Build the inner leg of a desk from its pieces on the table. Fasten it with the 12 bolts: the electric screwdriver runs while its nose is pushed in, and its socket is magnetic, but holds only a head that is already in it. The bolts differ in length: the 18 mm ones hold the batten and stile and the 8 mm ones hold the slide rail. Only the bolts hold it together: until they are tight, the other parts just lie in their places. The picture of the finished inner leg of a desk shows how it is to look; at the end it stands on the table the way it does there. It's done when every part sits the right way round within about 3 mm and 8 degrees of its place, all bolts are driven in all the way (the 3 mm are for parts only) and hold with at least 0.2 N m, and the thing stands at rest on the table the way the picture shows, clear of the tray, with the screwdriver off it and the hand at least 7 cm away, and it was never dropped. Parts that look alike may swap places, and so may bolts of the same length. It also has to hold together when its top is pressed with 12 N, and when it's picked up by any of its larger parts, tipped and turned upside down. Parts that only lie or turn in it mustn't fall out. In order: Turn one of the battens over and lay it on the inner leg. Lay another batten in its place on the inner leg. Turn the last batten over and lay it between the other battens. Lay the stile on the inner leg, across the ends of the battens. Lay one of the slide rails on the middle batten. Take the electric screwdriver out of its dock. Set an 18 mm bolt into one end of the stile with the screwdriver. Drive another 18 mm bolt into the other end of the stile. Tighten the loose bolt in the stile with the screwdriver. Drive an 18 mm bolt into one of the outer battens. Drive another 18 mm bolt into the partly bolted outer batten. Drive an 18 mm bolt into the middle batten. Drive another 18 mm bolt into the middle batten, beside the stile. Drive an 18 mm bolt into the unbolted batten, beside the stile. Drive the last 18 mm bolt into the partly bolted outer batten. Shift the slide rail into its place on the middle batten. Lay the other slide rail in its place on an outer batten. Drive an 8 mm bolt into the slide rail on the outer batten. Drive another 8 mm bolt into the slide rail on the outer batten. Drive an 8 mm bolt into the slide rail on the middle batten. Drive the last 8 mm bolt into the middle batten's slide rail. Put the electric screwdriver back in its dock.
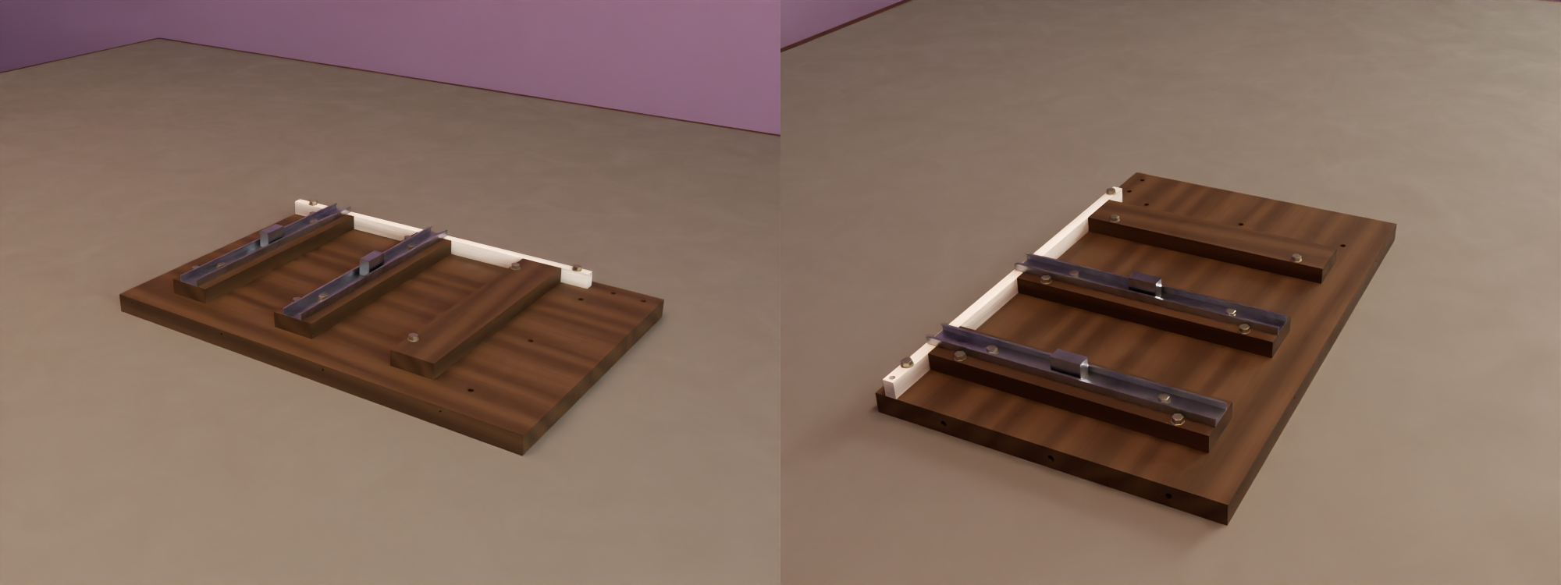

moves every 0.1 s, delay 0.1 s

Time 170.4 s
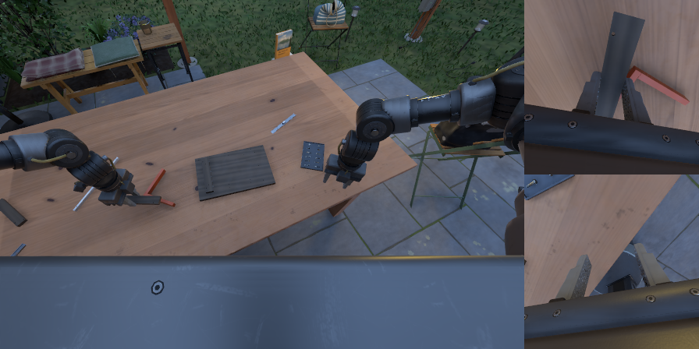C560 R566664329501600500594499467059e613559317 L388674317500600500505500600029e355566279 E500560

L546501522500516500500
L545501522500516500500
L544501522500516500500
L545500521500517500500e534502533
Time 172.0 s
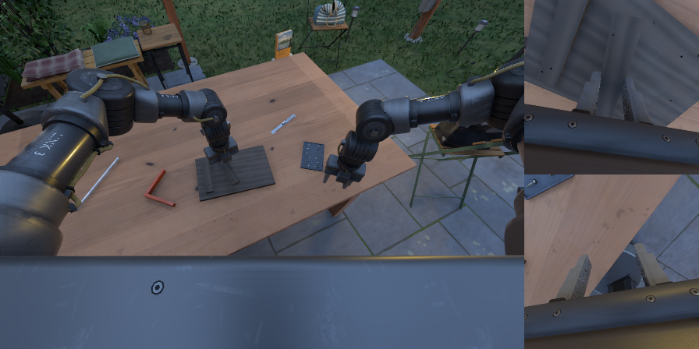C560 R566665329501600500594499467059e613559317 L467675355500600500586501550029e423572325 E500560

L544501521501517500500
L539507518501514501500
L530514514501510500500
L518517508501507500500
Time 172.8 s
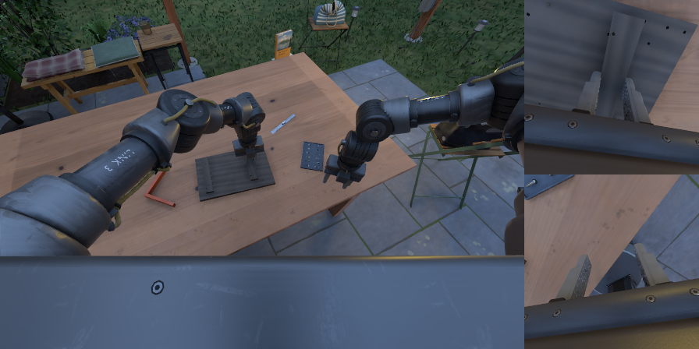C560 R566665329501600500594499467059e613559317 L488683365499600500597500525029e459581321 E500560

hold
hold
hold
hold
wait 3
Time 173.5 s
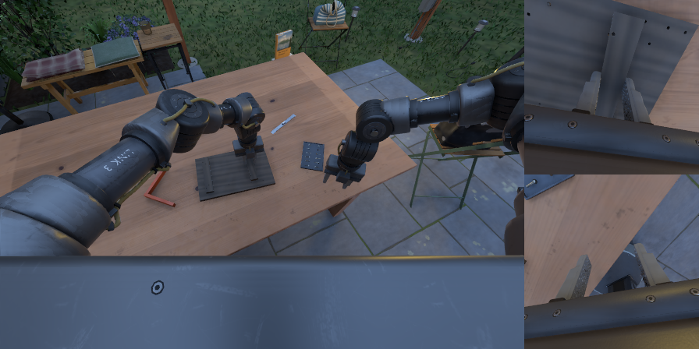C560 R566665329501600500594499467059e613559317 L488683365499600500597500526029e458581321 E500560

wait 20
L499501499
L498503497500500499500
L498505496
L499506497
L501506498499500500500
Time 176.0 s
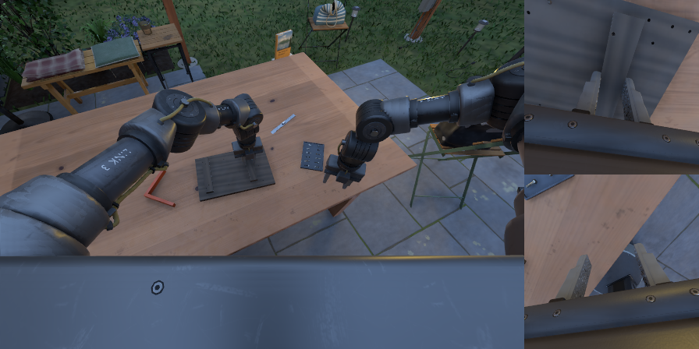C560 R566665329501600500594499467059e613559317 L487684364500600500597500526029e456581322 E500560

L501504499
L501502500
hold
hold
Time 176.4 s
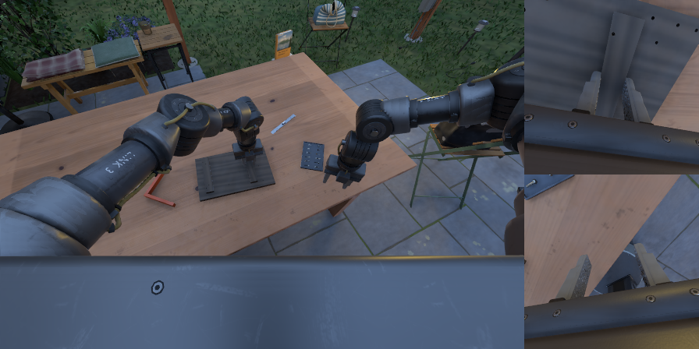C560 R566665329501600500594499467059e613559317 L487686364500600500597500526029e458583321 E500560

hold
hold
hold
hold
hold
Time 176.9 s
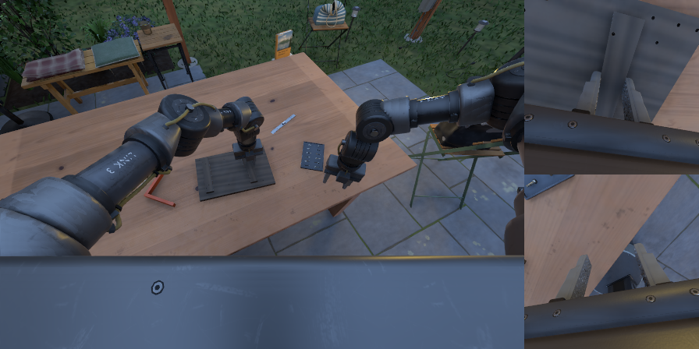C560 R566665329501600500594499467059e613559317 L487686364500600499597500526029e458583320 E500560

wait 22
L501501500500500500514
L501501500500500500511
hold
hold
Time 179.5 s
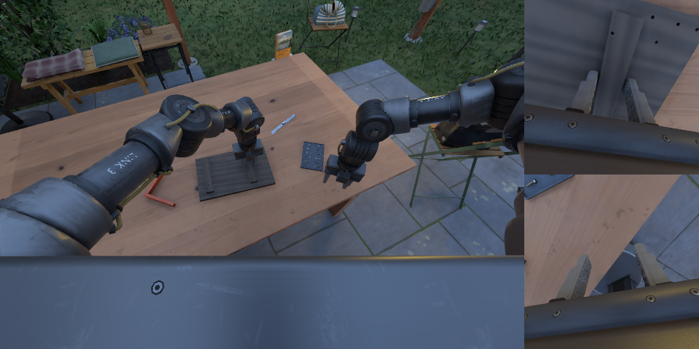C560 R566665329501600500594499467059e613559317 L487686364500600499597500526040e459583320 E500560

hold
L499497500
L499492500
L500486500
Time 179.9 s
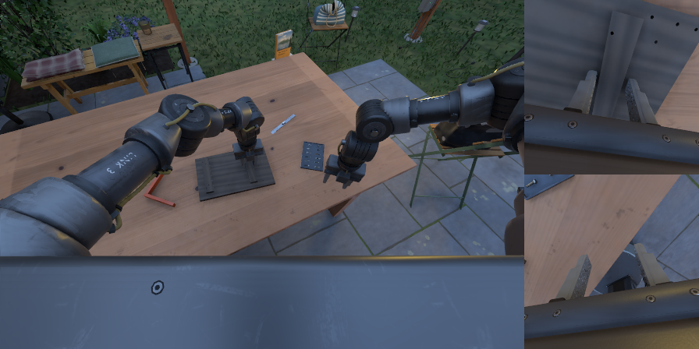C560 R566665329501600500594499467059e613559317 L487686364500600499597500526040e458583320 E500560

L500480500
L500480499
L500485500
L501492500
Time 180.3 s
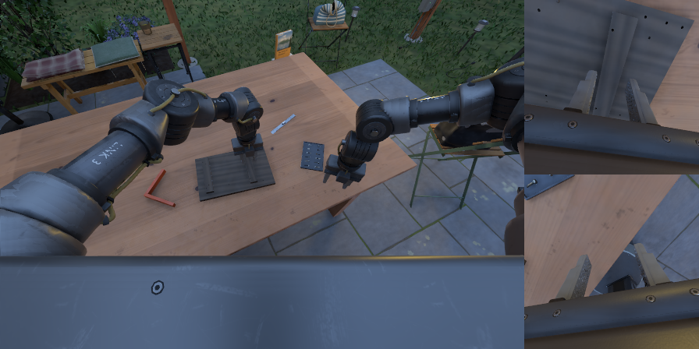C560 R566665329501600500594499467059e613559317 L487678364500600500597500526040e454577323 E500560

L500497500
hold
hold
hold
hold
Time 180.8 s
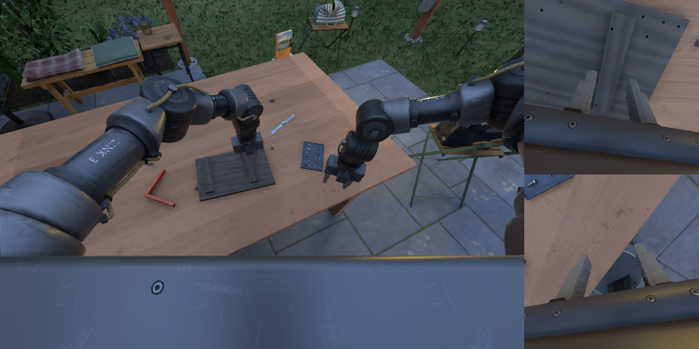C560 R566665329501600500594499467059e613559317 L487677364500600500597500526040e453575324 E500560

hold
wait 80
R499500500 L498500500 B500500505
R495500502500499500500 L493500499500499500500 B500500514
R488500506500497500500 L485500499500497499500 B500500525
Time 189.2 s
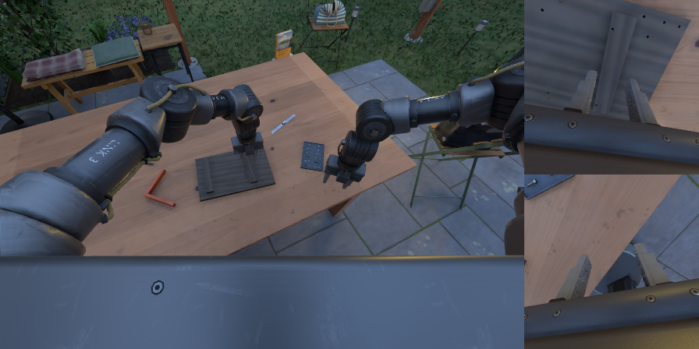C560 R566665329501600500594499467059e613559317 L487677364500600500597500526040e453575324 E500560

R482500509500496500500 L478500498500496499500 B500500536
R479499510500495499500 L474500497500495500500e472493505 B500500546
R480499509500495499500 L475500496500495500500 B500500555
R483499508500496500500 L478499496500496500500 B500500562
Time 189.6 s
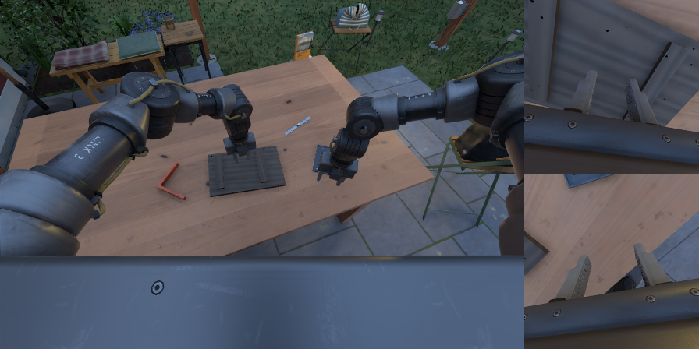C560 R560665332501600500596499472059e607559320 L479676363500600500595500531040e443573325 E500560

R485499507500496500500 L481499496500496500500 B500500568
R487500505500497500500 L484500496500497500500 B500500572
R488500504500498500500 L487500497500498500500 B500500576
R490500503500498500500 L489499498500498500500 B500500578
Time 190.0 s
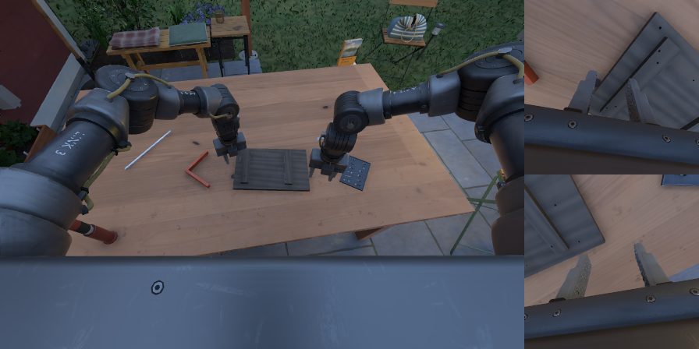C560 R553664336501600500598499478059e600559323 L471676361500600500593500536040e434572326 E500560

R493499502 L492499498 B500500579
R497499501501499500500 L495499498500499500500 B500500579
L500499499 B500500575
R503500498500501500500 L505500500500501500500 B500500569
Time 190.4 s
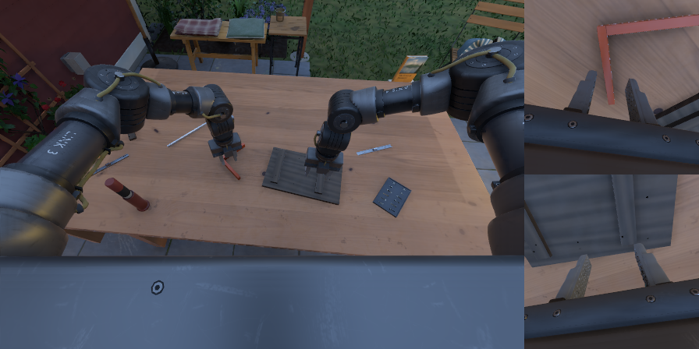C560 R550664337501600500598499480059e598559324 L467676360500600500592500538040e430571326 E500560

R508500497 L509500501500502500500 B500500565
R510500496500502500500 L512500502500502500500 B500500558
R512500495500503500500 L514499503500502500500 B500500550
R514500493500503500500e513497495 L517500503500503500500 B500500540
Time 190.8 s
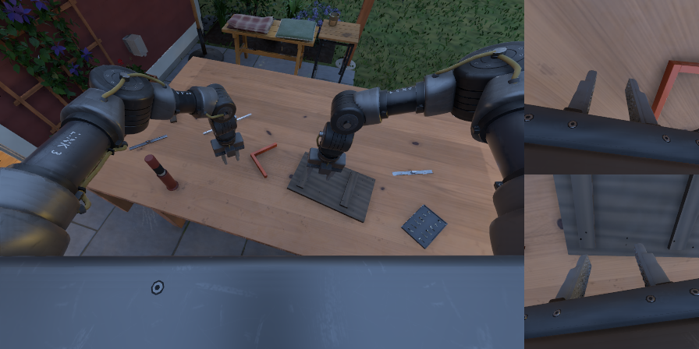C560 R552664336501600500598499478059e600559323 L471676361500600500593500537040e433572326 E500560

R517500492500504501500 L520500503500504500500 B500500531
R519500491500505501500 L523500503500505500500 B500500519
R520500490500505500500 L525499503500505501500 B500500509
R519500490500504500500 L524499503501504501500 B505500502
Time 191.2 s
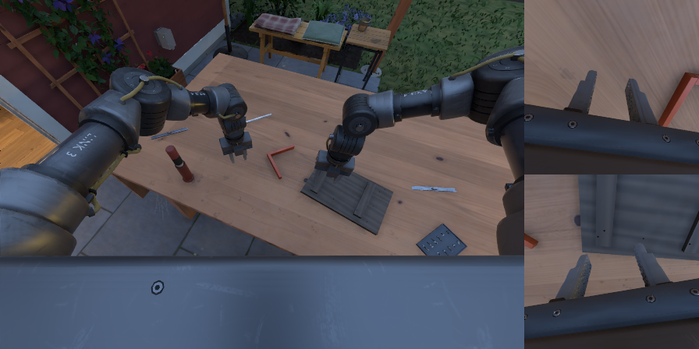C560 R559664333501600500596500472059e607559320 L479676363501600499595499531040e443573326 E500560

R516500492500503500500 L520500502500504500500 B515500500
R510501496500503500500 L512501503 B528500499
R504502501 L506503504500501500500 B540500499
B549500499
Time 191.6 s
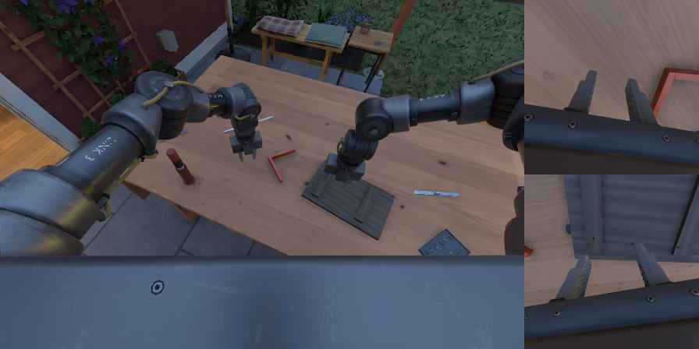C560 R565664331500600501595500467059e613559319 L487675365500600500597500526040e451574327 E500560

B555500500
B559500500
B560500500
B557500501
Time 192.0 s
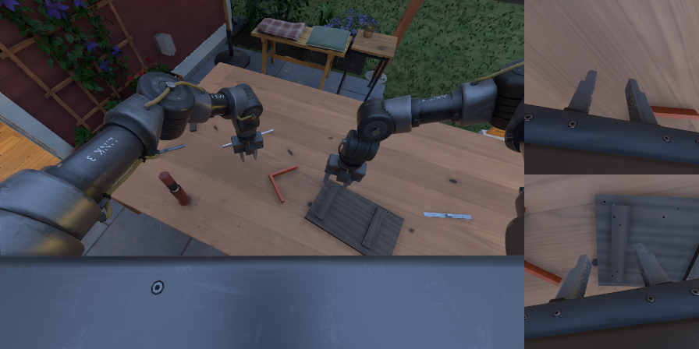C560 R566664329500600500594500467059e614559317 L487676364500600500597500526040e452574324 E500560

L499500500 B552500501
B545500501
L500498498 B535500500
B522500500
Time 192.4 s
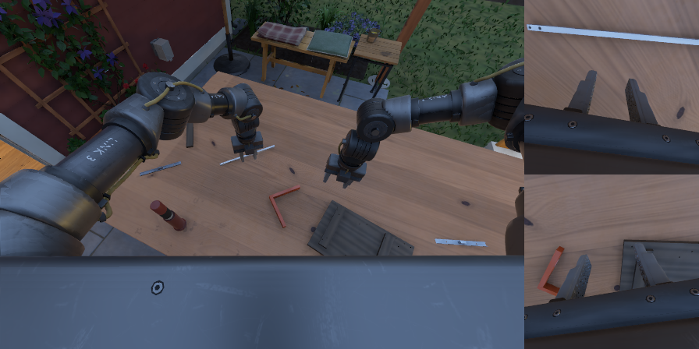C560 R566664329501600500594500467059e614559316 L487676363500600500597500526040e452574323 E500560

B510500500
R501498495 L501497497 B502500496
R504498494500501500500 L505498498500501500500 B499500488
R510499493500503500500 L513499500500503500500 B499500477
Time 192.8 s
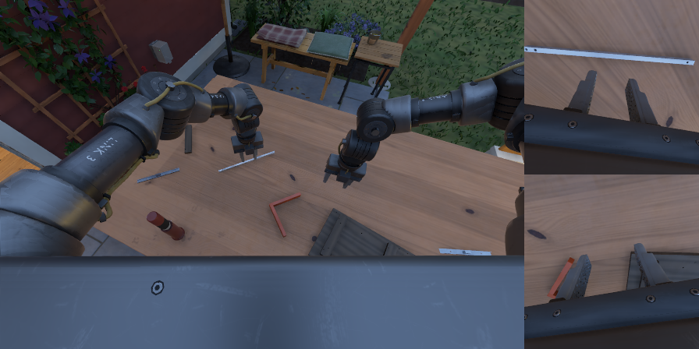C560 R566664329501600500594500467059e614559316 L488676363500600500597500526040e453574324 E500560

R516501492500504500500 L520501502500504500500 B500500467
R518502491500504500500 L524501502500504500500 B500500458
R517501490500504500500 L523500501500504500500 B500500450
R515499489500504500500e513497491 L520499499501504500500 B500500443
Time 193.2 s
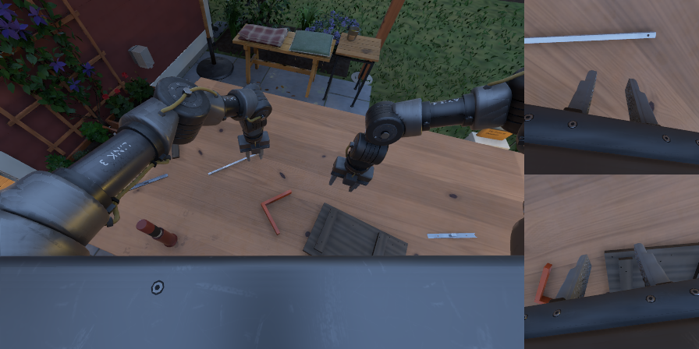C560 R571664326501600500593499462059e619559313 L495676364501600499598500521040e461575321 E500560

R513498489500504500500 L519499498501504500500 B500500436
R511499491500503500500 L517499499500503500500 B500500432
R511501492500503500500 L515500500500503500500e523503489 B500500426
R510501493 L513500500500503501500 B500500423
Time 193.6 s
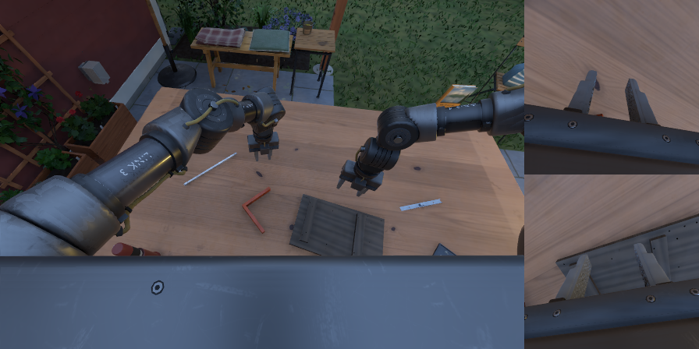C560 R578664322501600500590499457059e625558310 L503676364501600499599499516040e473578317 E500560

R507500494500502500500 L511499499e512502494 B500500421
R504499495 L508499499501501500500 B500500420
R501498497 L502499500 B500500421
R499499500 B500500423
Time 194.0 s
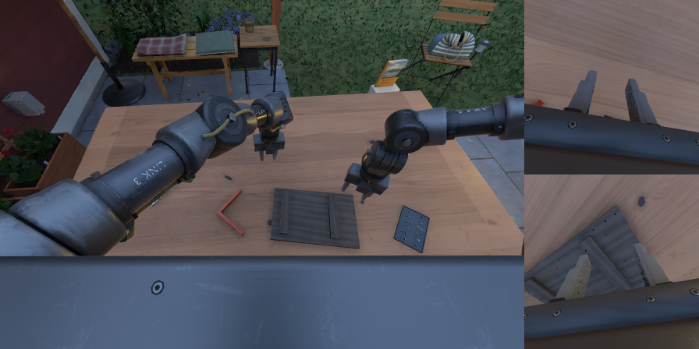C560 R580664320501600500589499455059e627558307 L507675364500600500599500513040e478578315 E500560

R498500501 L497501500 B500500425
R497500502 L495500500500499500500 B500500430
R494500504500498500500 L492500500 B500500436
R491499506 L488500500500498500500 B500500443
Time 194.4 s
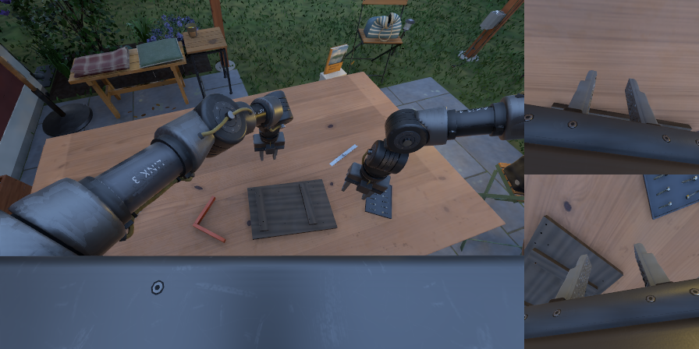C560 R580664320501600500589499455059e627558307 L507676364500600500599500513040e477578315 E500560

R488499507500497500500 L484500501500497499500 B500500450
R487499509500497500500 L482499501500497499500 B500500458
R487500509500497500500 L481500500500496500500 B500500467
R486500509500496500500 L481500500500496500500 B500500476
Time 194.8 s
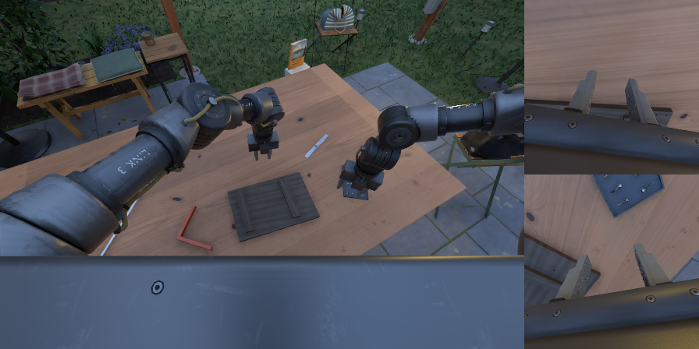C560 R576664323501600500591499458059e623558310 L501675364500600500599500517040e469575320 E500560

R484500510500496500500 L479500500500496500500 B500500486
R483499511500496500500e482498512 L477499499500496500500
R483499510500496499500 L478500498499496499500
R487499507500497499500 L483500499499497499500
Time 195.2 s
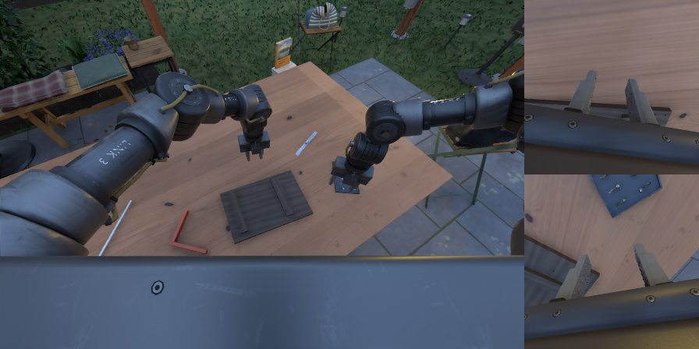C560 R569663327500600500593500464059e616558315 L492675364500600500597500523040e457573324 E500560

R493499504501498500500 L491500499500498500500
R498500501 L497500499e497503498
L500499499
hold
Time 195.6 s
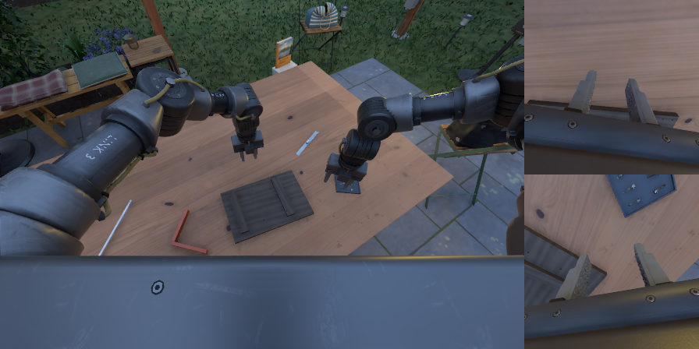C560 R566664329501600500594499467059e613558317 L488676364500600500597500526040e452573325 E500560

R499501500
hold
hold
hold
